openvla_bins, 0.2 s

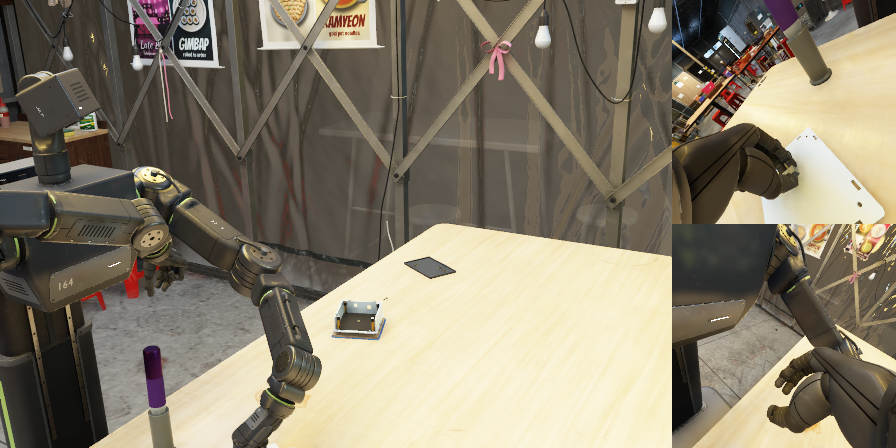R -346 123 1381, -23 89 40, 37 -30 88, 21, tips 12 22 104, 20 56 105, 5 56 105, -9 34 55, -18 33 50. L -153 442 1312, 5 95 31, 88 -19 44, 4, tips 13 -31 105, 20 -47 106, 5 -47 105, -8 -34 54, -18 -33 49. Base. Camera 837, -5 -95 -31

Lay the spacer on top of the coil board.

128 128 128 128 128 128 66 128 128 128 128 128 128 128 128 128 128 128 128 128 128 128 127 126 127 128 128 128 0 128 128 128 128 128 128 128 128 128 128 128 128 128 128 128 128 128 128
